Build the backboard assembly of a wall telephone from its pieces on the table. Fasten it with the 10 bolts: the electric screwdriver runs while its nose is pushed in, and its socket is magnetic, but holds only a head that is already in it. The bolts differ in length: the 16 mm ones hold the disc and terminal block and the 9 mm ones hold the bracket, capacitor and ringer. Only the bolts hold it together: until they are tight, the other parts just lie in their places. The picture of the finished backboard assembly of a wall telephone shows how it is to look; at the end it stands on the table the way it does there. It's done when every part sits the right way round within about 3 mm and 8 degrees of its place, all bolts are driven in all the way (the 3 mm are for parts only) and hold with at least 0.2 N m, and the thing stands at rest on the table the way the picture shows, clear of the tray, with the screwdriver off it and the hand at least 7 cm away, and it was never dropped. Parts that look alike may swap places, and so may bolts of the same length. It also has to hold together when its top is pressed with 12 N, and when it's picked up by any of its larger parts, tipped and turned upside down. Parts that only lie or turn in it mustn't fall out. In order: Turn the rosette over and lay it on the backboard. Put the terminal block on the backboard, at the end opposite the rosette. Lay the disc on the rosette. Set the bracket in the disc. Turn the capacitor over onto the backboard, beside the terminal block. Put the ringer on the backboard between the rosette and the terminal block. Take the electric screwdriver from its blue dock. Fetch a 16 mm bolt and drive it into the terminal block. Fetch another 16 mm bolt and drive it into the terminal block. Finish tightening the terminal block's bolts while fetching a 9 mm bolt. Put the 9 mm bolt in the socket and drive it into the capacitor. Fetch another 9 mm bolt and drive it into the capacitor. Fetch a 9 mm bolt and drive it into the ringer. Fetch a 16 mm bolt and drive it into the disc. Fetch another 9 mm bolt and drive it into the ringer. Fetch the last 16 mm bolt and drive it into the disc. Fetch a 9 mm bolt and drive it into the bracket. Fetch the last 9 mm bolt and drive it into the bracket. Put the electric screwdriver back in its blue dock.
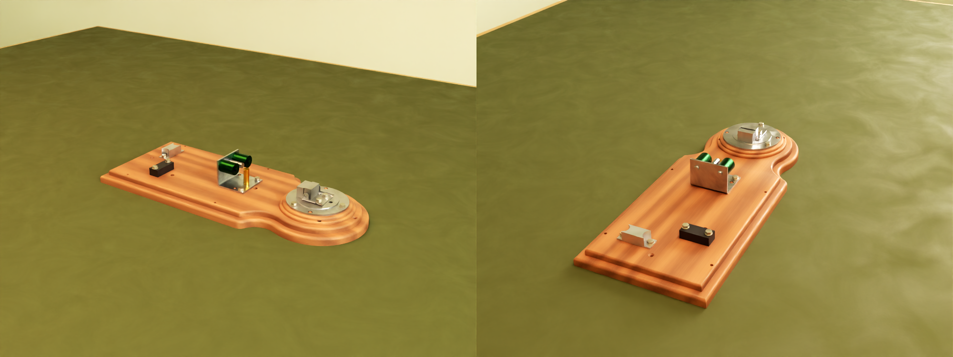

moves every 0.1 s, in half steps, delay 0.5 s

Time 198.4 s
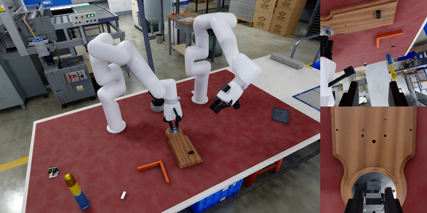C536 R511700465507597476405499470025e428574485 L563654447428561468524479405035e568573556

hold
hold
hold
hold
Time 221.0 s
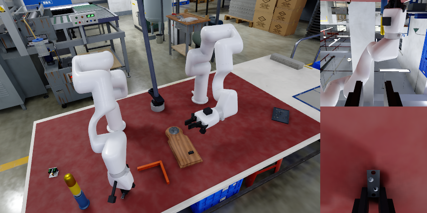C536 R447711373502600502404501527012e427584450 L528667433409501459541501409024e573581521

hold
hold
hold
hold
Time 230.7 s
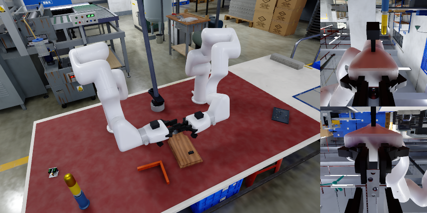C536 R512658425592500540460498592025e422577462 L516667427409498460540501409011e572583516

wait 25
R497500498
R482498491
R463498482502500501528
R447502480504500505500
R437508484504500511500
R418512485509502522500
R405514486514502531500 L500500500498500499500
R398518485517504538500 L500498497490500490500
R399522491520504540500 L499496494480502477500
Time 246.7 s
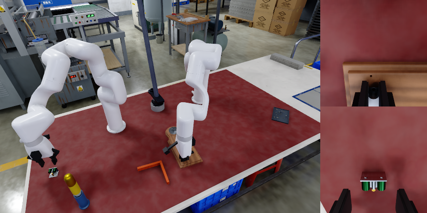C536 R347695405500600500598500518053e404575471 L519706412497600499470500595011e551597501

hold
hold
hold
hold
hold
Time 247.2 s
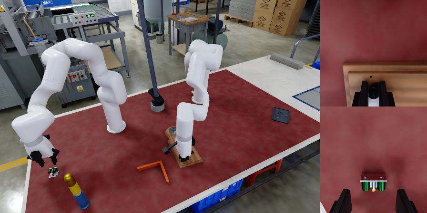C536 R347695405500600500598500518053e404575471 L519706412497600499470500595011e553597500

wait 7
L500500500500500500515
L500500500500500500513
hold
hold
L500500500
hold
hold
hold
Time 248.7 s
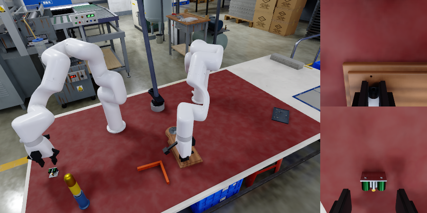C536 R347695405500600500598500518053e404575471 L519706412497600499470500595019e553597500

hold
hold
hold
Le510500497
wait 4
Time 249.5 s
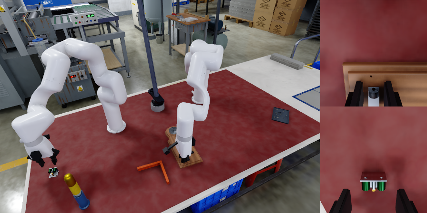C536 R347695405500600500598500518053e404575471 L519707412497600499470500595024e553597500

hold
hold
hold
hold
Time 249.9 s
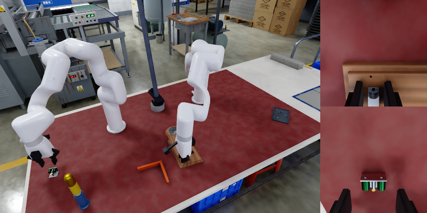C536 R347695405500600500598500518053e404575471 L519706412497600499470500595024e554597500

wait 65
R500506500
R500524500
R502544501497500500500
R502552501
R500546500
R500538500
R499524502
hold
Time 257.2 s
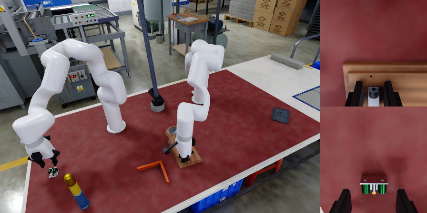C536 R347700405500600500598500518053e403576468 L519706412497600499470500595024e554597500

R500502500500500500476
hold
hold
hold
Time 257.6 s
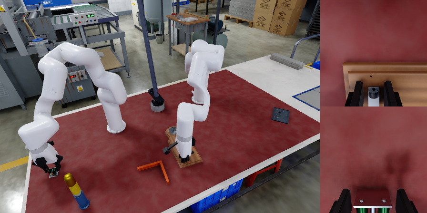C536 R347708405500600499598500518053e400579463 L519706412497600499470500595024e554597500

hold
hold
hold
hold
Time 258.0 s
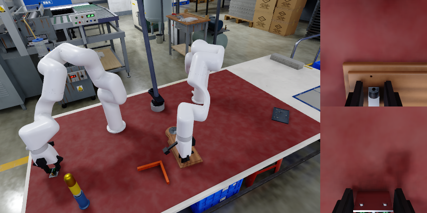C536 R347708405500600499598500518040e400579463 L519706412497600499470500595024e554597500

hold
hold
hold
hold
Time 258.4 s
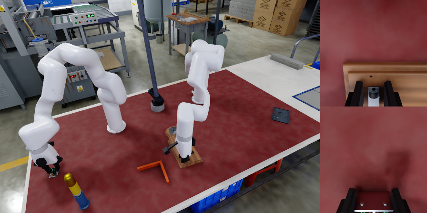C536 R347708405500600499598500518040e400579463 L519706412497600499470500595024e554597500

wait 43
R500496500 L500496500
R502480501 L502480501
R506462499500498500500 L505460504
R515452494500492500500 L511448508
R533456493500484500500 L523446520500498500500
R561468486500472500500 L541450536500494500500
R582482482500460500500 L556458548501494498500
R593492478502454501500 L568464557503494500500
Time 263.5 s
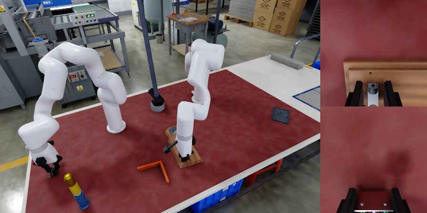C536 R347704405500600499598500518040e402577466 L519702412497600499470500595024e555595502

R597492476501450498500 L570462561503492500500
R596496480501450498500 L566462558501490498500
R595496487501448498500 L561464564501492498500
R599496492500448500500 L562460560500492500500
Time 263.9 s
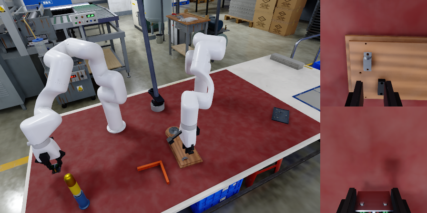C536 R359697402500600499593501538040e407575473 L527692419498600499467501594024e559586512

R605494494500448500500 L568458559501492498500
R602494498500450500500 L562460557503492500500
R602494498501448498500 L558460559503492500500
R602496502500448500500 L561462559501492498500
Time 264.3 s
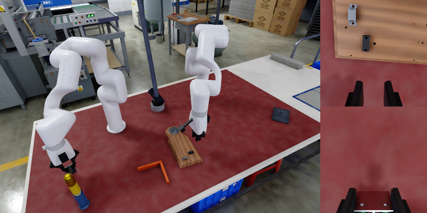C536 R380696398500600500572500570040e411574477 L542683432498600499461500592024e563578527

R602496505500448500500 L564464558501492498500
R603496510500446500500 L566464563501492498500
R599496512501446498500 L564466564503492500500
R600496514501446498500 L566462563503492500500
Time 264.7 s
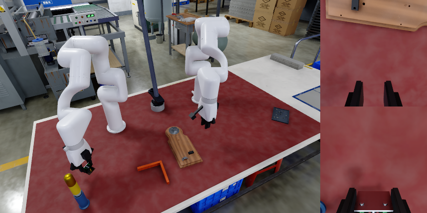C536 R403695397500600500539500592040e415573481 L555674445498600499455500590024e565573544

R601498516500446500500 L564460558501492498500
R601498519500446500500 L553464553501492498500
R601498522500446500500 L544470548503494500500
R598498527500448500500 L533480535503496500500
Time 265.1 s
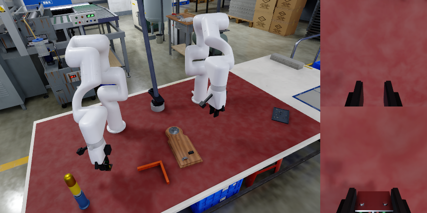C536 R425694399500600500499500600040e417573484 L569667459499600499450501587024e565573561

R597498531501448498500 L526486522
R594494532498448499500 L513492510
R593492533500448500500
R593496536500448500500
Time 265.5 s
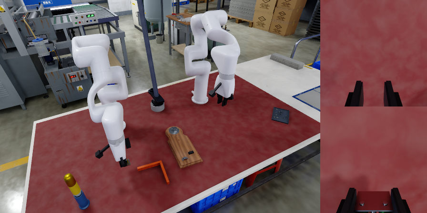C536 R447694403499600500458499591040e419573484 L581659471499600499446500584024e564576575

R595500537501448498500
R596500546500446500500
R592496548500448500500 L500500500
R586498553500448500500
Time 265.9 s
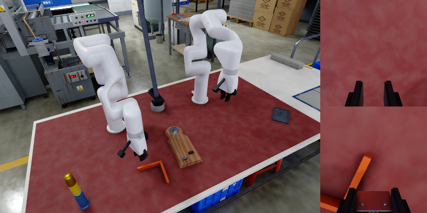C536 R468693410499600500426499567040e421573483 L585657474500600500445500583024e564577578

R583498553500448500500
R585496557498450499500
R583494556498452499500
R579498555500454500500
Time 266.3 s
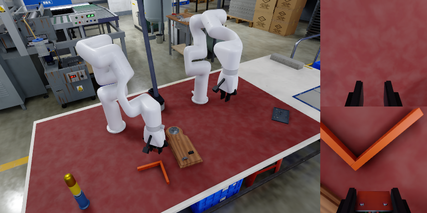C536 R489693419499600499406499533040e425574479 L585657474500600500445500583024e564577577

R572502547500458500500
R549514532500472500500
R528522519501484498500
R513528510
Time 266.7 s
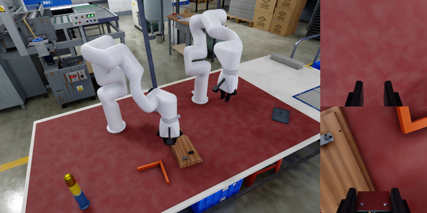C536 R507692431499600499400499495040e430575476 L585657474500600500445500583024e564577577

R505526504
R500518500500500500500
hold
hold
